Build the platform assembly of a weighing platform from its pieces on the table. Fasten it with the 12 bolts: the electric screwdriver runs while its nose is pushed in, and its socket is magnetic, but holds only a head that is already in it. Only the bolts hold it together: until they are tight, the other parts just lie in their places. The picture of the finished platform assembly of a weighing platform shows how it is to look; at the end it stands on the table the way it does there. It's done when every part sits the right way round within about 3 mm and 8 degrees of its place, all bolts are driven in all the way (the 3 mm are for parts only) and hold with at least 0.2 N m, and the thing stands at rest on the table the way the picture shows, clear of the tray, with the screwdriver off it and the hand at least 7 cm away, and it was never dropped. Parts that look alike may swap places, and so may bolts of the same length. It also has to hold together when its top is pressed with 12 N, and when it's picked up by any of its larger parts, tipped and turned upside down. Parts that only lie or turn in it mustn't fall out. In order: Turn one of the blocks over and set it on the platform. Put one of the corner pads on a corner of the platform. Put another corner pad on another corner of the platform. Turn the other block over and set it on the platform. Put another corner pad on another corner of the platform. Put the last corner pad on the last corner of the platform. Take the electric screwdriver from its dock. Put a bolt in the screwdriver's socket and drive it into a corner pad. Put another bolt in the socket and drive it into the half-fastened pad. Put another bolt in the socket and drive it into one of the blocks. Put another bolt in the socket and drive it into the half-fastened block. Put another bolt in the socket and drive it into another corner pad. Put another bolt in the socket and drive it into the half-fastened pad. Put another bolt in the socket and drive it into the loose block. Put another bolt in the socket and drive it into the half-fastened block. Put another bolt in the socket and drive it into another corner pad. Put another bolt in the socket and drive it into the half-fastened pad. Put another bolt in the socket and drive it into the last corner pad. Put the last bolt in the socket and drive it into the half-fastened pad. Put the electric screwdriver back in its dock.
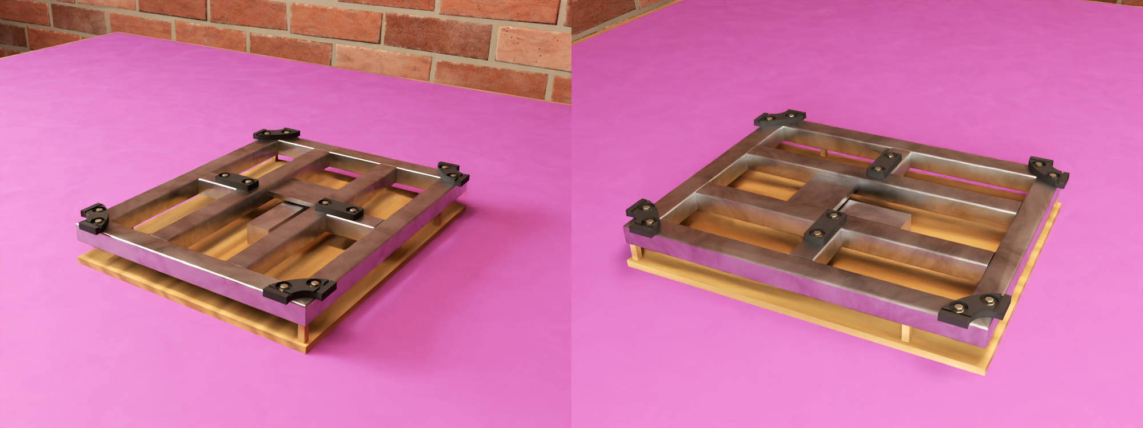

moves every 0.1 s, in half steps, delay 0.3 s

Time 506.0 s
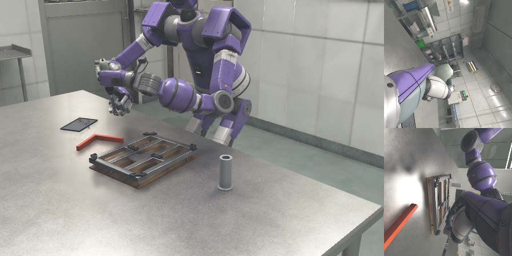C521 R429630630464557426590501457000t517540606i519553608m507543571r490541563e408612745 L419581631450472582586482547000t535436603i520462567m506463566r491466561e528621632

R500500500500512504500
R500502500
R502504502
R502504502 Li501491490m500490492
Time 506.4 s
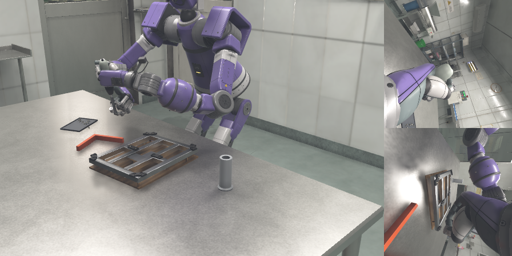C521 R429630630456556430586504450000t517540607i519553608m507543571r490541563e411615744 L419581631450472582586482547000t535436603i520462567m505462567r491466561e528621632

R500504502
Lr499491491
hold
hold
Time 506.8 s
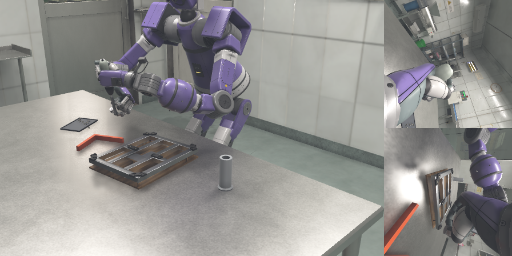C521 R429630630455556430585504448000t517540606i519553608m507543571r490541563e412616744 L419581631450472582586482547000t535436603i520462567m505463566r491466561e528621632

hold
hold
hold
hold
Li500491490
hold
hold
hold
hold
Lm500490493
Li501491490
hold
hold
hold
Li502491490
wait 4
Lr499491490
hold
hold
hold
